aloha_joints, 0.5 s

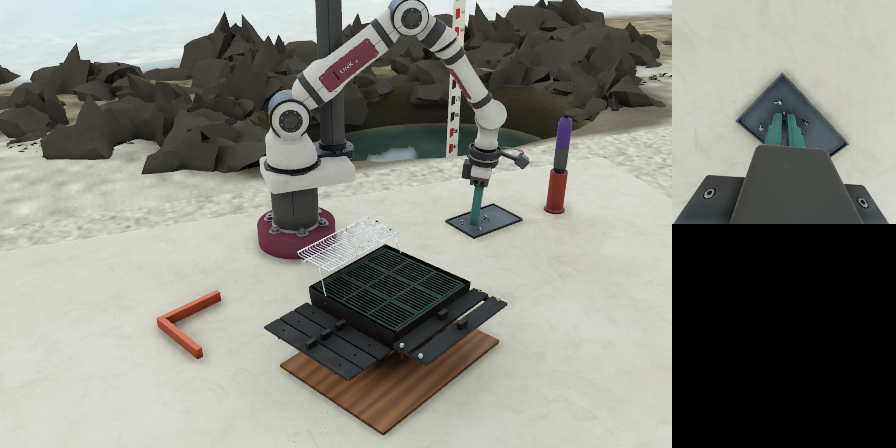R joints -80 47 100 -9 44 -169, 65 397 16, -4 -6 -100, -83 56 0, 6. Camera 1349 -300 773, -85 24 -47, 29 96 -3
[-1.393, 0.813, 1.741, -0.156, 0.760, -2.957, 0.08]

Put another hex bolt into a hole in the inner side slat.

[-1.391, 0.767, 1.708, -0.269, 0.924, -2.849, 0.04]
